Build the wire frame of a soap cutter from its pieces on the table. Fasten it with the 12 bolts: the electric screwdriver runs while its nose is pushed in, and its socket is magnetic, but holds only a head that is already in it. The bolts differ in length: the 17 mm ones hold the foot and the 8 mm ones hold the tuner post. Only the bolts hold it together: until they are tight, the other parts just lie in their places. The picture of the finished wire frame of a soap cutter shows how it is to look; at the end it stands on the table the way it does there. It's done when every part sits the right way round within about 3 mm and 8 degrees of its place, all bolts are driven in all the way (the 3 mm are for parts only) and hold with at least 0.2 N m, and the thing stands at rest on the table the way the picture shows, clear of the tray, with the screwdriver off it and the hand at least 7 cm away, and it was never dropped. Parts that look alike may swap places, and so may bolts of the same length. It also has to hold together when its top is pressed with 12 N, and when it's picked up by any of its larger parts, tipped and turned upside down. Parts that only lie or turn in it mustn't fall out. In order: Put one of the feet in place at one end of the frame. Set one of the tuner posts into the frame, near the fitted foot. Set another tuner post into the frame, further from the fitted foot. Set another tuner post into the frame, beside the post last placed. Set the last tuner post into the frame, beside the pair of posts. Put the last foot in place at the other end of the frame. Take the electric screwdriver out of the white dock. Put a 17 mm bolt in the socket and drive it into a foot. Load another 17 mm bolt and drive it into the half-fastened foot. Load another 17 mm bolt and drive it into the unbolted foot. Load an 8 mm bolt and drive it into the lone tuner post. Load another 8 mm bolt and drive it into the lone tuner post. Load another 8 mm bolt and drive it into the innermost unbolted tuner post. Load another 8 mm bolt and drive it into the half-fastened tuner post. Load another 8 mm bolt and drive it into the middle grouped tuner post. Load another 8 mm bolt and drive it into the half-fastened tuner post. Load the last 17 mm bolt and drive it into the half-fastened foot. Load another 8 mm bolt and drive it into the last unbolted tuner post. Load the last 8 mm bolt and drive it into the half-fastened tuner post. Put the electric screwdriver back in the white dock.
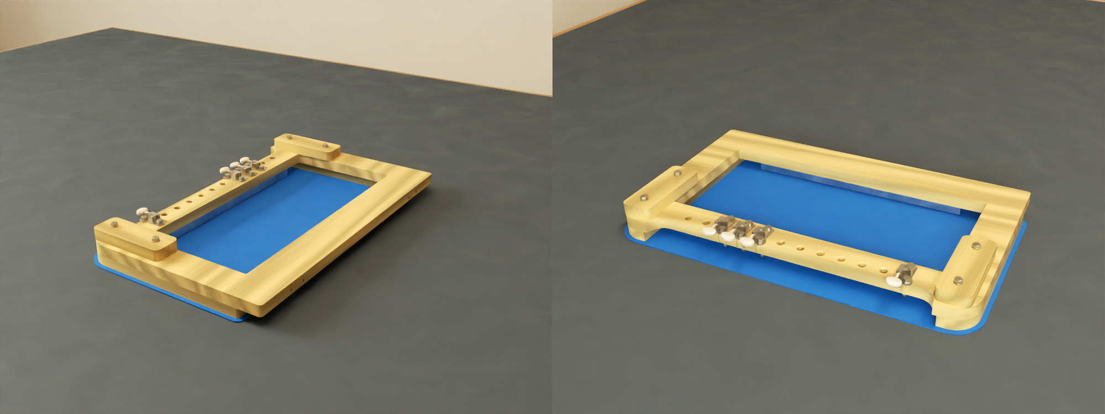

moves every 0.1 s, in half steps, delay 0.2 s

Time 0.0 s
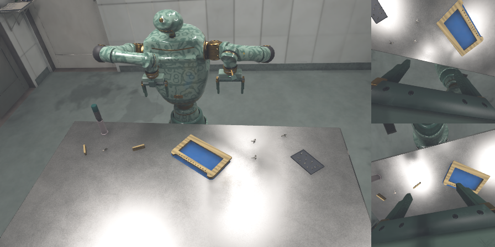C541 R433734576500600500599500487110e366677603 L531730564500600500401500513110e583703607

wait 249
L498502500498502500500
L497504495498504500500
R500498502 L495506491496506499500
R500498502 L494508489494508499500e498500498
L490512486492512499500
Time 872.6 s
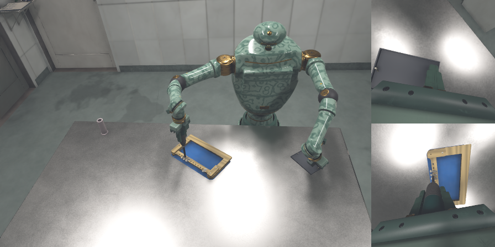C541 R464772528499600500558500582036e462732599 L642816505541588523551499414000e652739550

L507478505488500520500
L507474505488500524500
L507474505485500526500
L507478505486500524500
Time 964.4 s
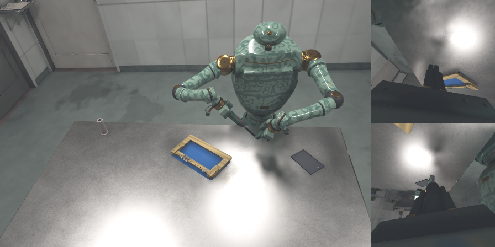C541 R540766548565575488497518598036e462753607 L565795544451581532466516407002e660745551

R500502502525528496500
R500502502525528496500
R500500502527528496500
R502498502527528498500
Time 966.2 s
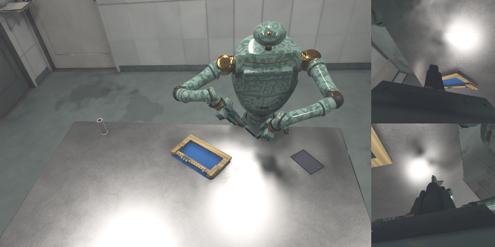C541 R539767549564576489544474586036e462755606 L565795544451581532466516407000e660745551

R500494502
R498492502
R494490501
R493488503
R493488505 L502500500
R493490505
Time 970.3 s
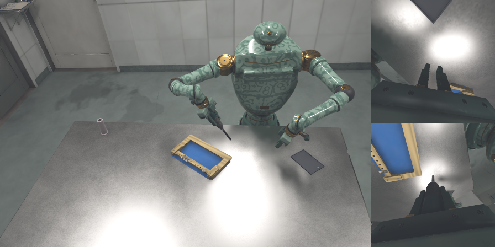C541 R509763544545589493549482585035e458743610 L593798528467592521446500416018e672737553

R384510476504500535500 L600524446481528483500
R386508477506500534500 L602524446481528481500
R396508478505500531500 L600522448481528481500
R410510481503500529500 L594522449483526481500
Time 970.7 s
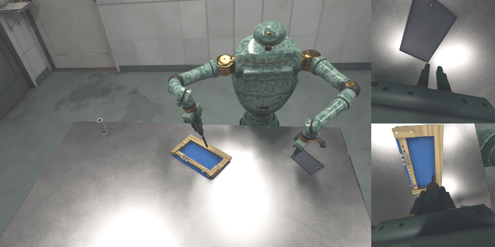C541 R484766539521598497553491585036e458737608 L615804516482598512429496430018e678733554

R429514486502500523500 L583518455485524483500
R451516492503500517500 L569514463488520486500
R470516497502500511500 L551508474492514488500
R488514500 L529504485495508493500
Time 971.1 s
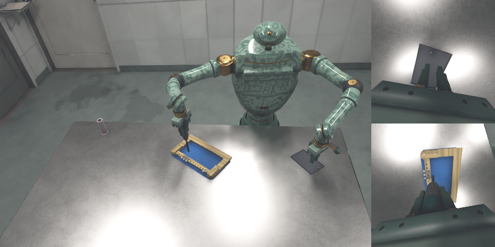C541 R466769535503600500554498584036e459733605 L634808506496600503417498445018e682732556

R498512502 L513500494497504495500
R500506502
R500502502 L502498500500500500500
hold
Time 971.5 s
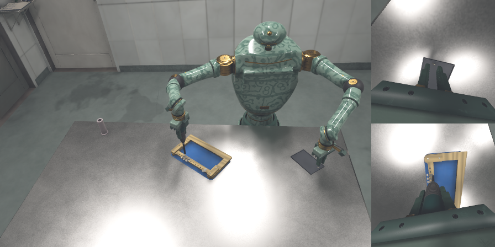C541 R464773534500600500554499584036e459734605 L640809503501600500414501450018e683731556

hold
R502496502
hold
hold
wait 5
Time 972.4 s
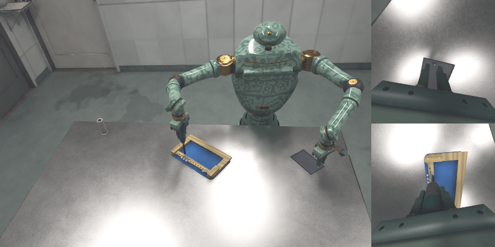C541 R464773534500600500554500584036e459734605 L640809502501600500414501449018e683731556

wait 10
R500498500
R500500500
R500504500500500502500
R500504500
hold
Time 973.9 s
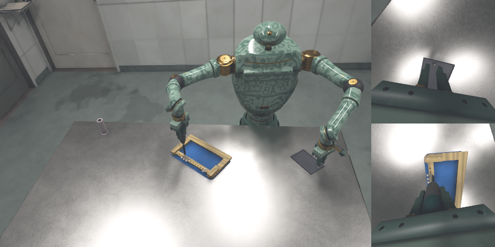C541 R464774534500600501554500584036e459735605 L640809502501600500414501449018e683731556

R500498500
R500498500
R502500500
hold
R502500502
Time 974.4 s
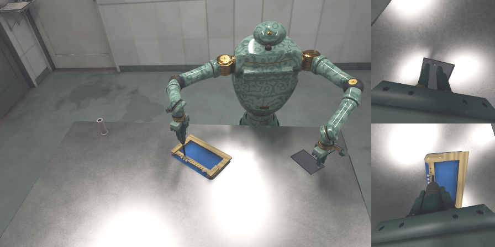C541 R463775534499600500554500584036e459735605 L640809502501600500414501449018e683731556

R501498504
R499498504
hold
R498498502
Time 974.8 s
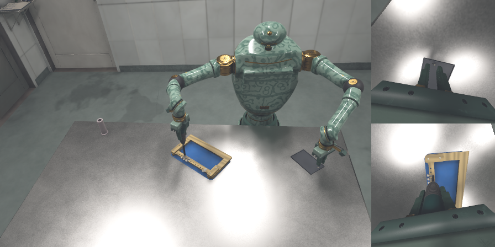C541 R464775534499600500554500584036e459735605 L640809502501600500414501449018e683731556

R498498500
R500498498500500500500
R502498498
R504498501
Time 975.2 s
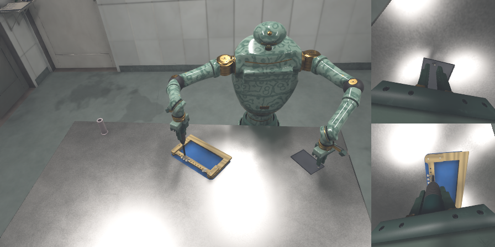C541 R463775534500600500553500585036e459735605 L640809502501600500414501449018e683731556

R504498503
R501498504
R499498506
R497498504
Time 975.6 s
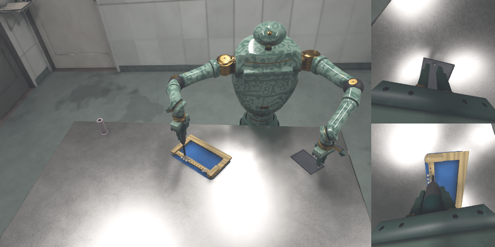C541 R464775534499600500554500584036e459735605 L640809502501600500414501449018e683731556

R496498501
R498498498
hold
R502498500
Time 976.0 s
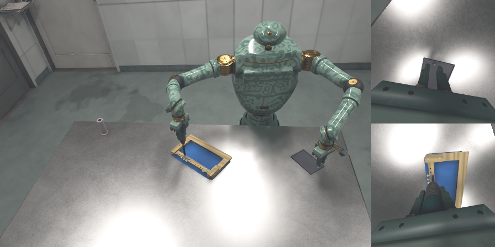C541 R463775534500600500553500585036e459735606 L640809502501600500414501449018e683731556

hold
hold
hold
hold
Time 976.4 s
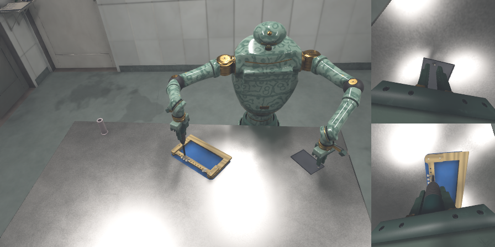C541 R463775534499600500553500584036e459735605 L640809502501600500414501449018e683731556

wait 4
R502496500
R504498501
R502498500
R500498500
R498498500
R498498502
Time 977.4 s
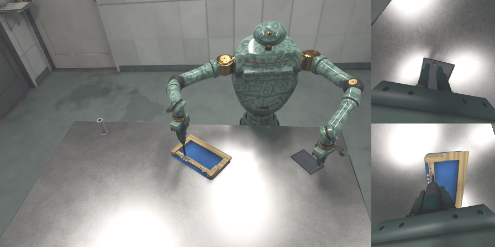C541 R464775534499600500553500584036e459735605 L640809502501600500414501449018e683731556

R497498504
R499498506
R503498505
R506498501
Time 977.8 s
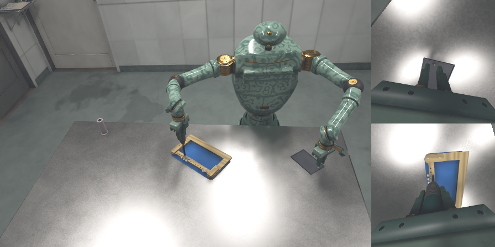C541 R463775534500600500553500585036e459735605 L640809502501600500414501449018e683731556

R504498499
R501498496
R498496498
R496496499
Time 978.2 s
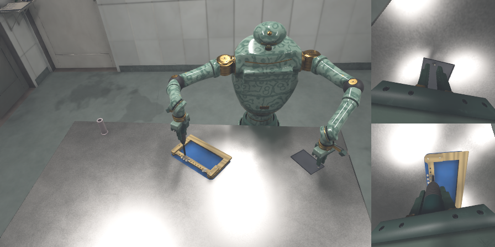C541 R464775534499600501554500584036e459735605 L640809502501600500414501449018e683731556

R495496503
R497498506
R501498506
R505498505
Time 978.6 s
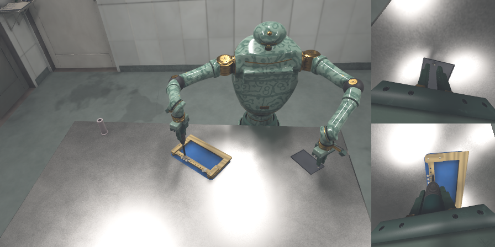C541 R463775534500600501553500584036e459735605 L640809502501600500414501449018e683731556

R506498501
R505498497
R501498496
R499498496
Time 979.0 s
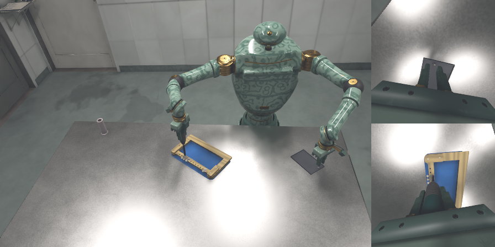C541 R464775534499600500553500584036e459735606 L640809502501600500414501449018e683731556

R498498500
R499498504
R499498506
hold
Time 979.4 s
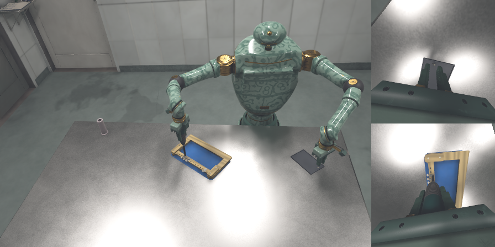C541 R464776534500600501553499585036e459735605 L640809502501600500414501449018e683731556

R500498502
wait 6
R500502502
R500506502
R500508500
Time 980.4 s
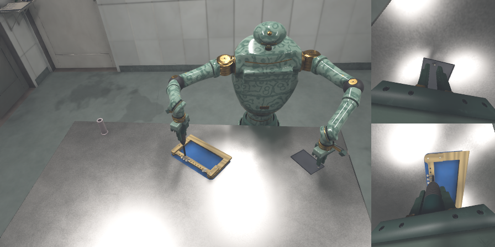C541 R464776534500600500553500585036e459736605 L640809502501600500414501449018e683731556

R500508500
R500508500
R500508502
R498510502
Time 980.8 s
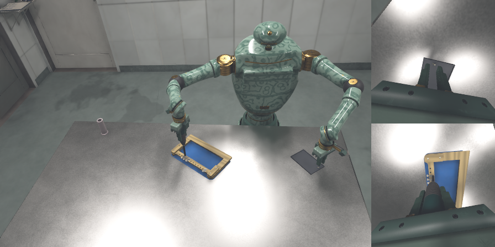C541 R464777534500600500554500584036e459736605 L640809503501600500414501449018e683731556

hold
hold
R500510500
hold
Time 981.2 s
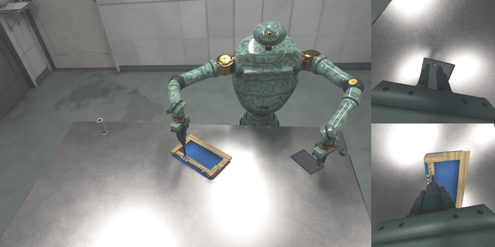C541 R464777534500600500553500584036e459736606 L640809503501600500414501449018e683731556

R500512500
hold
hold
hold
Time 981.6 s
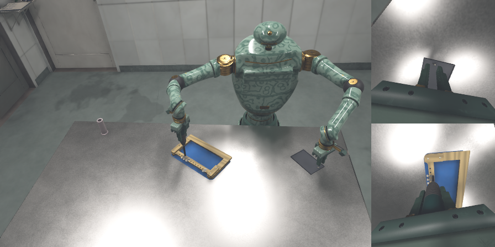C541 R464777534500600500553500584036e459736605 L640809503501600500414501449018e683731556

hold
R498512502
hold
hold
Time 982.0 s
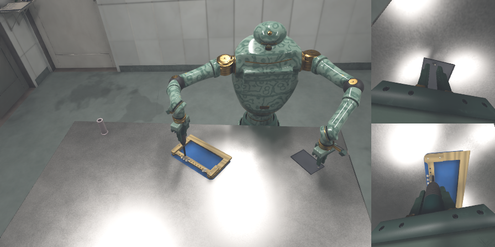C541 R464777534500600500553500584036e459736605 L640809503501600500414501449018e683731556

hold
R500512500
hold
hold
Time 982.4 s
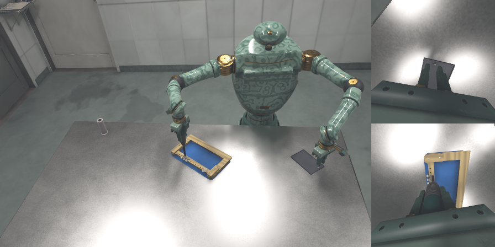C541 R464777534500600500553500585036e459736606 L640809503501600500414501449018e683731556

R498512500 L498500500
hold
hold
hold
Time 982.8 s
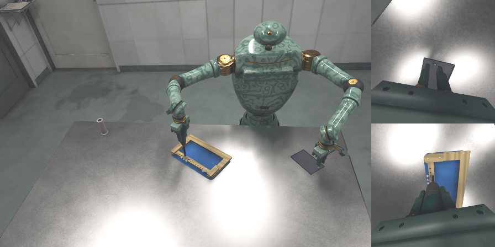C541 R464778534500600500553500585036e459736606 L640809503501600500414501449018e683731556

R500512502
hold
R498512500
hold
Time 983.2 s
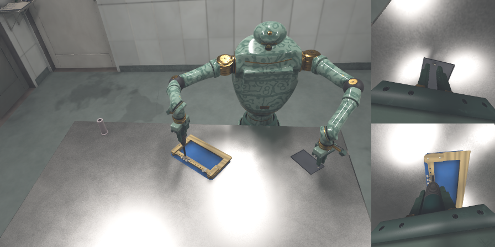C541 R464778534499600500553500585036e459736606 L640809503501600500414501449018e683731556

hold
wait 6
R500502500
R500478500
R502460498
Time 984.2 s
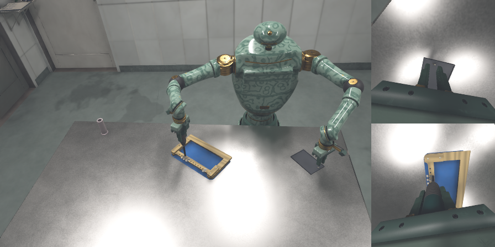C541 R464778534500600500553500585036e459736606 L640809503501600500414501449018e683731556

R502466500
R502482502
R500494502
hold
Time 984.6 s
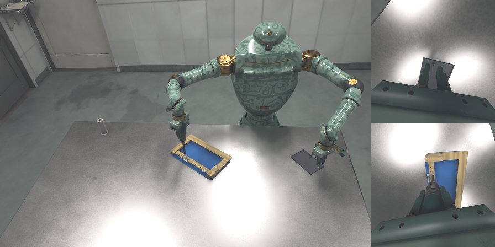C541 R464772534500600500554500584036e459734605 L640809502501600500414501449018e683731556

hold
hold
hold
hold
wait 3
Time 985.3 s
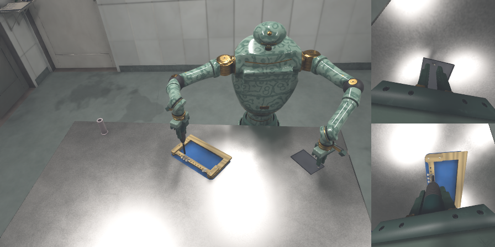C541 R464772534500600500553500585036e459734605 L640809502501600500414501449018e683731556

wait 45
L500502502
L497508504500502500500
L497514506
L497520506
L495522505
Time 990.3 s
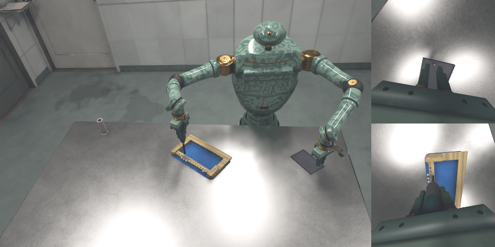C541 R464772534500600500553500585036e459734605 L639810503501600500413501450018e682732556

L495522505500502500500
L497518506
L499512504
L502508502
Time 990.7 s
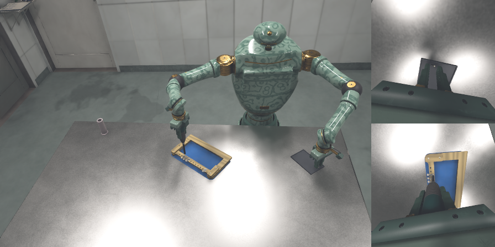C541 R464772534500600500553500585036e459734605 L638815504501600500413501451018e681734556

L502506500
hold
L498500502
hold
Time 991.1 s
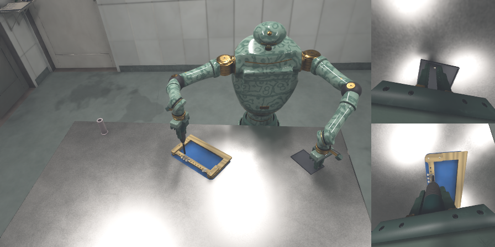C541 R464772534500600500553500585036e459734605 L639817504501600500413501451018e681736556

hold
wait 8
L502498502500500500497
hold
L502498500498500500497
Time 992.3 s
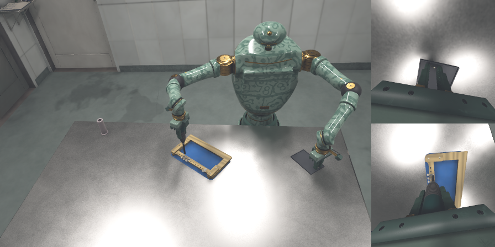C541 R464772534500600500553500585036e459734605 L638817504501600500413501451018e681736556

hold
L500500502500500500497
hold
hold
